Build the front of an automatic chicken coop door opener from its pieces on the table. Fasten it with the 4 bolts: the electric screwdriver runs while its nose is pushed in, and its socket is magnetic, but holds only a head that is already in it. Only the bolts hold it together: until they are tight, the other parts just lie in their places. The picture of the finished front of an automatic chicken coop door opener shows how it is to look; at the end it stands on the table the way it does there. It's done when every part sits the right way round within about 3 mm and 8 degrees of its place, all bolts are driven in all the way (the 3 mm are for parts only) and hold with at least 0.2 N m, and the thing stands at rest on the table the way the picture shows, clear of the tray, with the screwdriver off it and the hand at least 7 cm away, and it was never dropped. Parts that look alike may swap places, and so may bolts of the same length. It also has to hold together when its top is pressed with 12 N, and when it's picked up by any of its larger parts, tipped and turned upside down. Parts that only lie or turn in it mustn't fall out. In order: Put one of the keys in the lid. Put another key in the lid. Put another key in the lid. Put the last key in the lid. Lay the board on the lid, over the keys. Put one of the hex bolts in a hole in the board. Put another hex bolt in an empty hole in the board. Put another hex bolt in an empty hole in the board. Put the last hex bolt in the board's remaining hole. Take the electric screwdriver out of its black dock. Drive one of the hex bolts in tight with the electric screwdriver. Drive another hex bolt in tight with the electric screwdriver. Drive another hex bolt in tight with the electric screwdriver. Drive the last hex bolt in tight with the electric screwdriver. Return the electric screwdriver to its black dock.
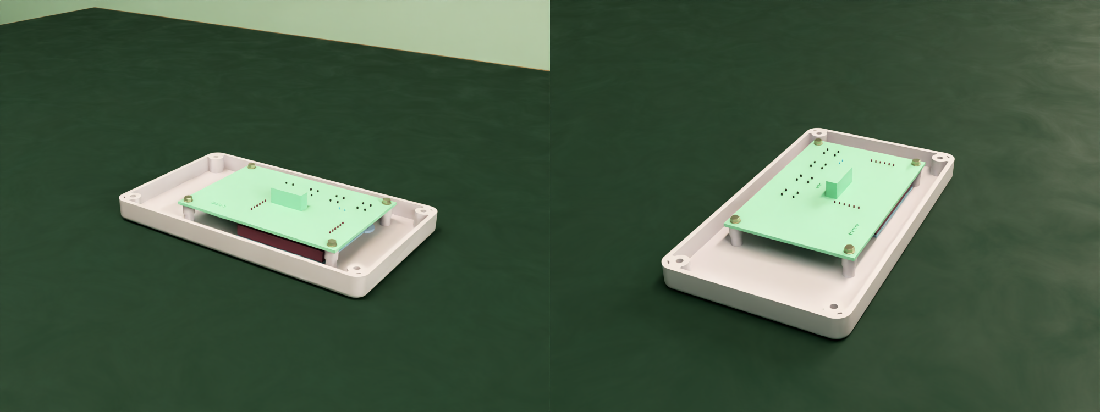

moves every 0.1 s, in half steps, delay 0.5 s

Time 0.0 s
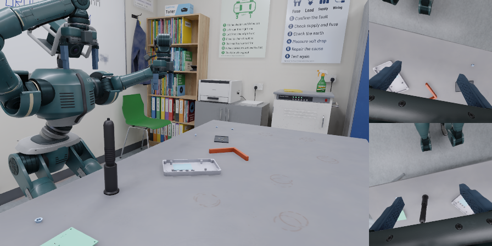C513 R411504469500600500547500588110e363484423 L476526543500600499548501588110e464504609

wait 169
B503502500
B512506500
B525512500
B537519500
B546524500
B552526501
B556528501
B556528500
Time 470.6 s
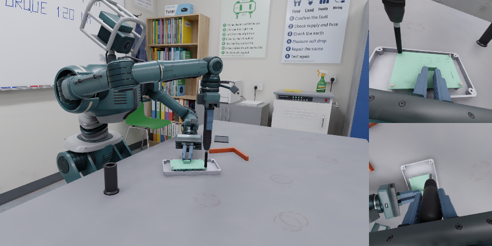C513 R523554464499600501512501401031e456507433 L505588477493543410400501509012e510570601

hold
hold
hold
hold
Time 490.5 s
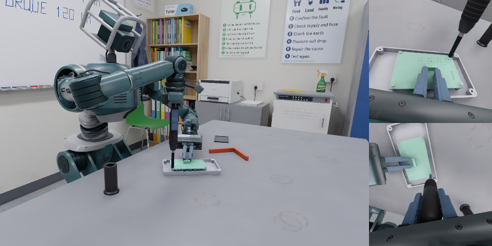C513 R492554461498600500513501401031e437518414 L505588477493543410400501509012e509570601

hold
hold
R502512500
hold
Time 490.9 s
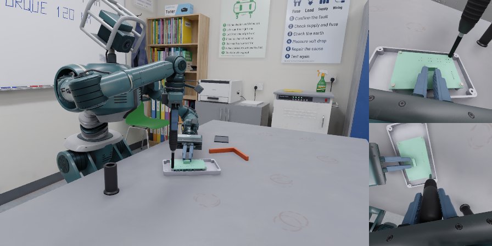C513 R492554461499600500513500401031e437518414 L505588477493543410400501509012e509570601

hold
hold
hold
hold
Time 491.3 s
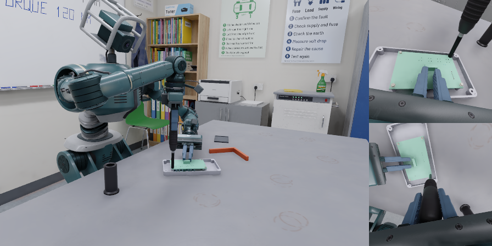C513 R492554461499600500513501401031e437518414 L505588477493543410400501509012e509570601

hold
hold
hold
hold
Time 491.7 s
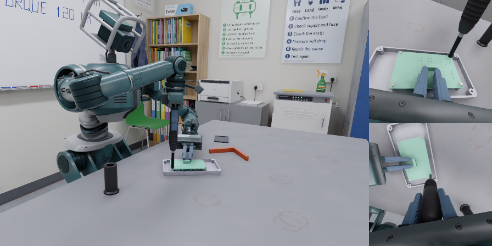C513 R492554461499600500513500401031e438518414 L505588477493543410400501509012e509570601

hold
R500514498
R500512498
hold
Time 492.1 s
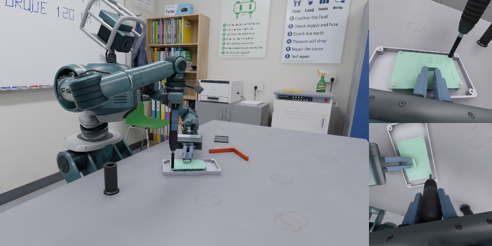C513 R492554461499600500513500401031e438518414 L505588477493543410400501509012e509570601

hold
hold
hold
hold
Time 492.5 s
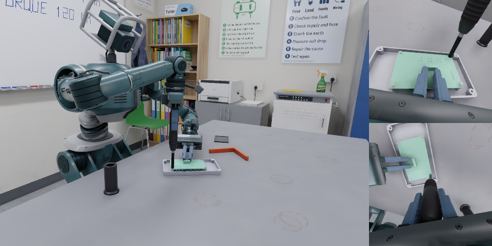C513 R492554461499600500513501401031e437518414 L505588477493543410400501509012e509570601

Re510544505
Le504502500
hold
hold
L500506502
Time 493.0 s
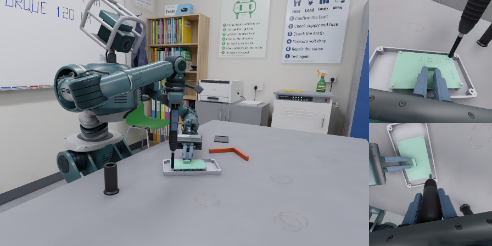C513 R492554461499600500513501401031e437518414 L505588477493543410400501509012e509570601

L500508502
hold
hold
hold
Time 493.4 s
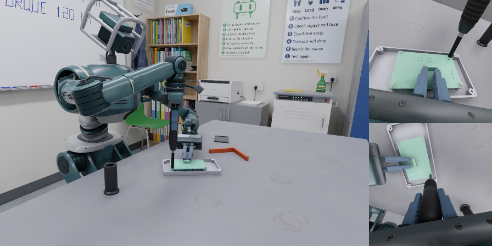C513 R492554461499600501513501401031e438522415 L505588477493543410400501509012e510570601

hold
hold
hold
hold
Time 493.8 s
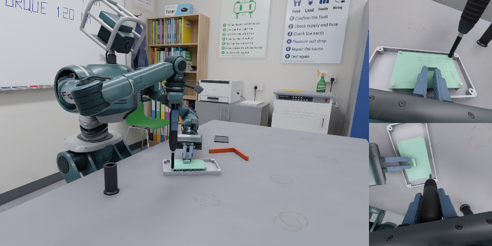C513 R492554461499600501513501401031e438522415 L505588477493543410400501509012e510570601

hold
hold
hold
hold
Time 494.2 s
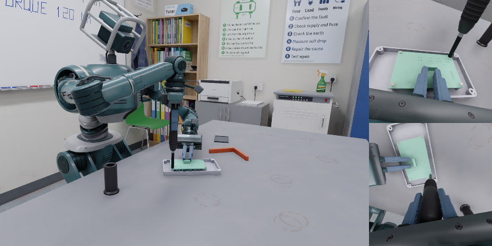C513 R492554461499600501513501401031e438522415 L505588477493543410400501509012e510570601

hold
hold
hold
hold
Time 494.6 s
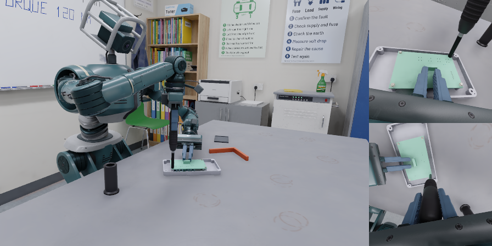C513 R492554461499600501513501401031e438522415 L505588477493543410400501509012e510570601

hold
hold
hold
hold
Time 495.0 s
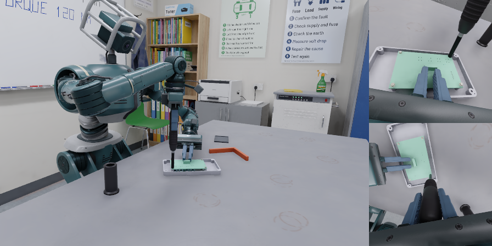C513 R492554461499600501513501401031e438522415 L505588477493543410400501509012e510570601

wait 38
R502510500
R502504500
R500496500e498488500
R500490498 Le500502498
R500484500e496474500
R500472502e498462502
R497466514e500454504
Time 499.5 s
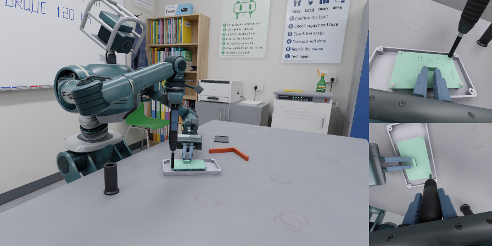C513 R492554461499600501513501401031e438522415 L505588477493543410400501509012e510570601

R490476537e505448511 L500506500
R486496561e512448517
R485502571e518456524 L500508502
R485498565
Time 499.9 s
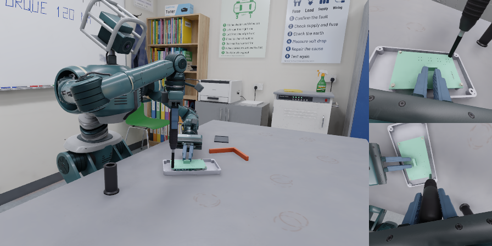C513 R492552461499600501513501401031e438519415 L505588477493543410400501509012e510570601

R487500553
R492502539
R496508522
R499510508
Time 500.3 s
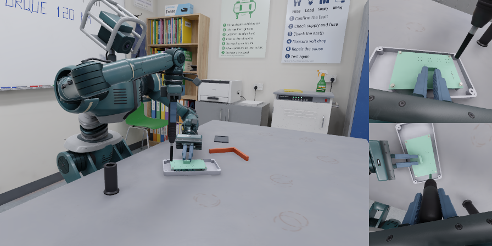C513 R491548468498600500512500401031e439509417 L505588477493543410400501509012e510570601

hold
hold
hold
hold
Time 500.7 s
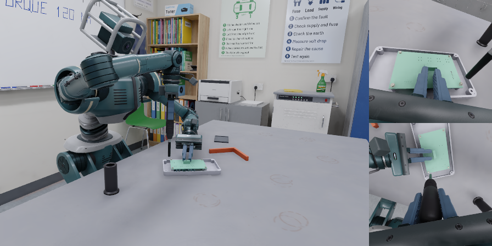C513 R488549480498600500512500401031e443505421 L505588477493543410400501509012e510570601

R500500500
hold
hold
hold
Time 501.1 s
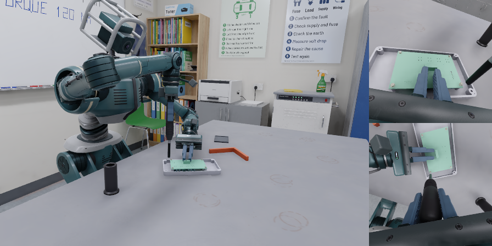C513 R488550481498600500512500401031e444506421 L505588477493543410400501509012e510570601

hold
hold
hold
hold
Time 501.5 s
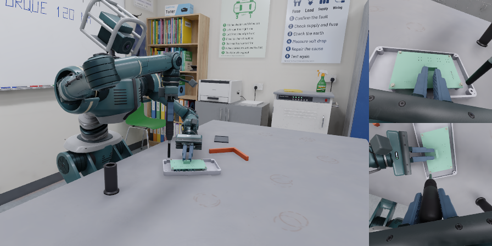C513 R488550481498600500512500401031e444506421 L505588477493543410400501509012e510570601

hold
hold
hold
hold
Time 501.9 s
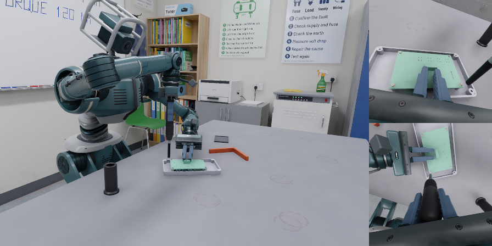C513 R488550481498600500512500401031e444506421 L505588477493543410400501509012e510570601

hold
hold
hold
hold
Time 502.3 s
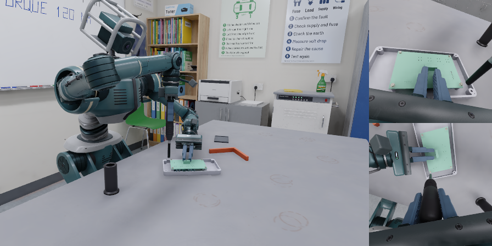C513 R488550481498600500512500401031e444506421 L505588477493543410400501509012e510570601

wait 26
R506498501
R512500499
R514500499
R510502499
R506502501
hold
R500500500
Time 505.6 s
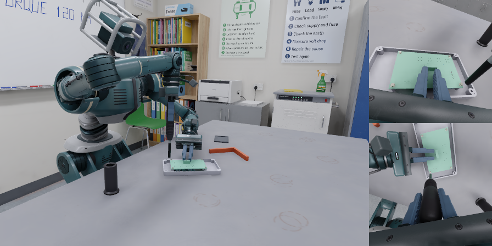C513 R489550481498600500512500401031e444506422 L505588477493543410400501509012e510570601

R500502500
R500502498
hold
R500500500
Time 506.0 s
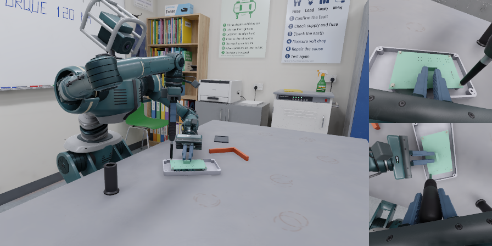C513 R490551481498600500512500401031e445506422 L505588477493543410400501509012e510570601

hold
hold
R500500500
hold
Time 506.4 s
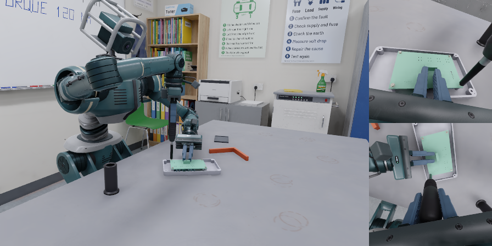C513 R490551481498600500512500401031e445507422 L505588477493543410400501509012e510570601

hold
hold
hold
hold
hold
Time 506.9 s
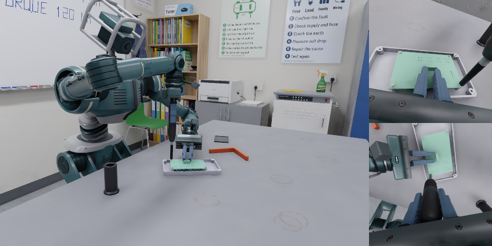C513 R490552481498600500512500401031e445507422 L505588477493543410400501509012e510570601

hold
hold
hold
hold
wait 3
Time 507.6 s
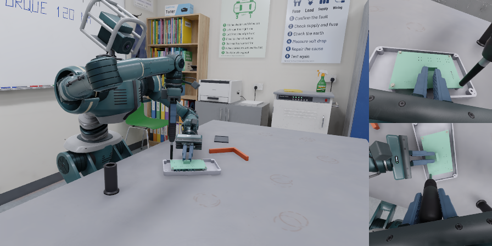C513 R490552481498600500512500401031e445507422 L505588477493543410400501509012e510570601

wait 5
R500500500
R500506500
R500510500
R500512500
R500512498
hold
R500510500
hold
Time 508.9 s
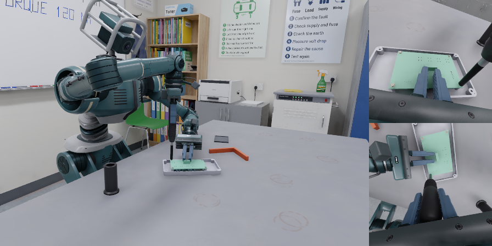C513 R490552481499600500512500401031e445507422 L505588477493543410400501509012e510570601

R500510500
R500510500
hold
R500512500
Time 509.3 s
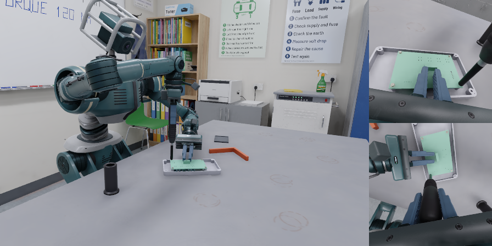C513 R490553481499600500512500401031e445507422 L505588477493543410400501509012e510570601

hold
hold
hold
hold
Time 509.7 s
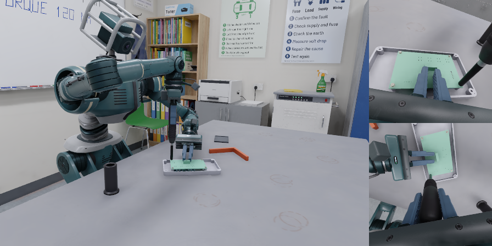C513 R490553481499600500512500401031e445507422 L505588477493543410400501509012e510570601

hold
R500512500
hold
hold
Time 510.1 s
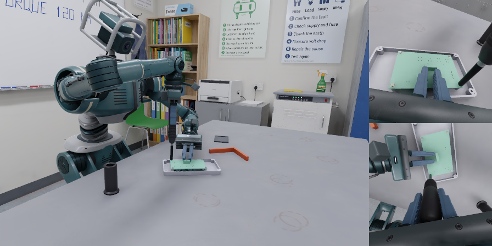C513 R490553481499600500512500401031e446508422 L505588477493543410400501509012e510570601

hold
hold
hold
hold
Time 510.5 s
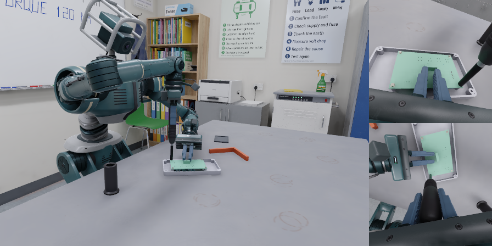C513 R490554481499600500512500401031e446508422 L505588477493543410400501509012e510570601

hold
R500512500
hold
hold
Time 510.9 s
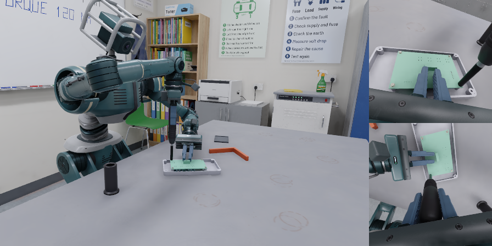C513 R490554481499600500512500401031e446508422 L505588477493543410400501509012e510570601

hold
hold
hold
hold
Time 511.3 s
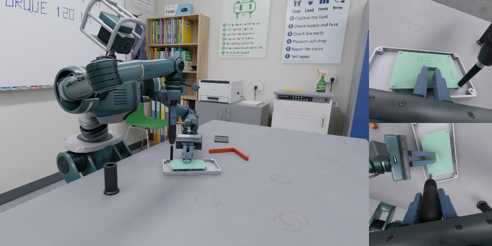C513 R490554481499600500512500401031e446508422 L505588477493543410400501509012e510570601

R500512500
hold
hold
hold
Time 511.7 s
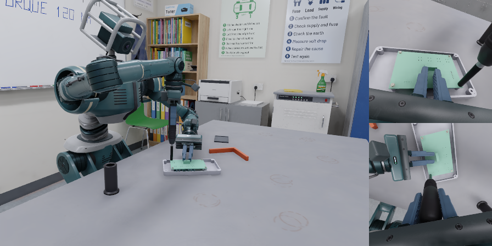C513 R490554481499600500512500401031e446508422 L505588477493543410400501509012e510570601

hold
R500510498
hold
hold
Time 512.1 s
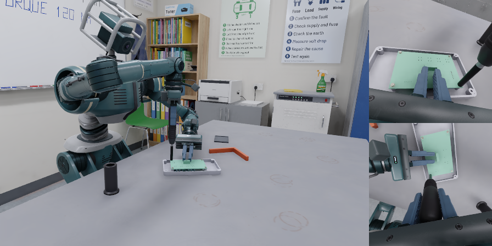C513 R490554481499600500513500401031e446508422 L505588477493543410400501509012e510570601

R500512500
hold
hold
hold
